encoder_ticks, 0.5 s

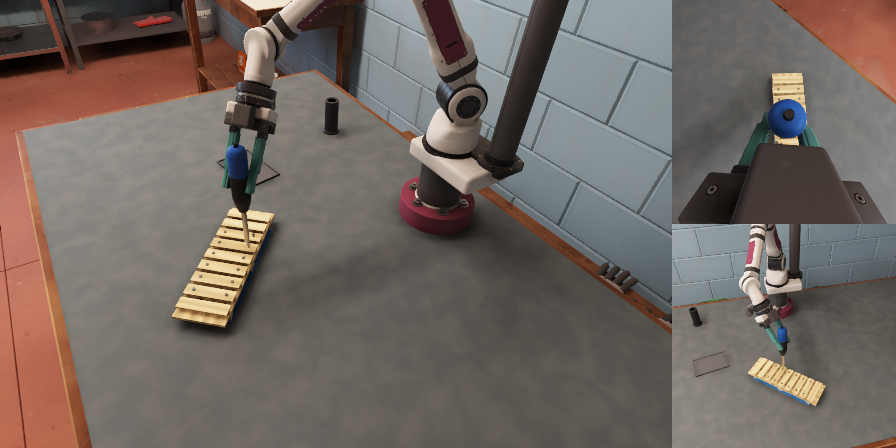R joints 24 23 108 35 51 -113, 448 -64 195, 44 37 -82, 65 -76 0, 34. Camera 667 580 685, -42 -63 -66, -85 53 4
2325,2307,3279,2450,2628,767,34

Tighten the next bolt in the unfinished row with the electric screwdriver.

2330,2312,3289,2464,2620,749,0
